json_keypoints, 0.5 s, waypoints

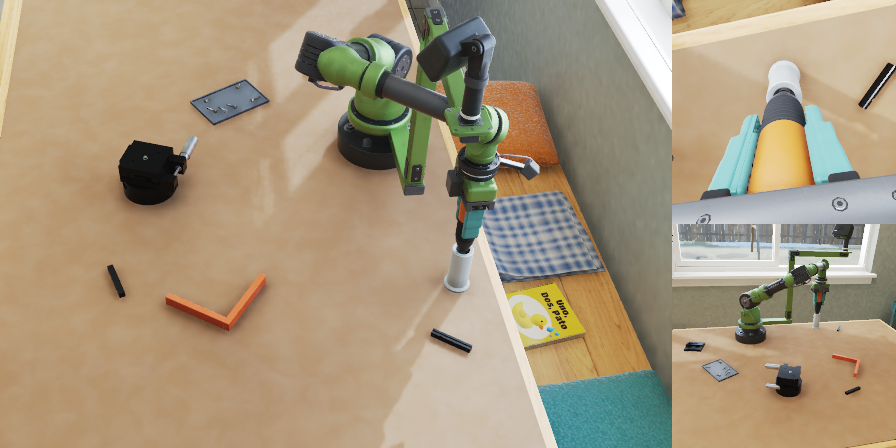R -82 410 159, -1 0 -100, 0 100 0, 36. Camera 364 1585 1354, -13 -70 -70, -99 14 4
{"arm": {"points": [-81.0, 409.5, 279.3, -82.1, 381.7, 159.3, -82.1, 437.5, 159.3]}}

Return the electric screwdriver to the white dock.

{"arm": {"points": [-82.0, 409.8, 272.0, -82.5, 387.1, 152.0, -82.5, 432.9, 152.1]}}
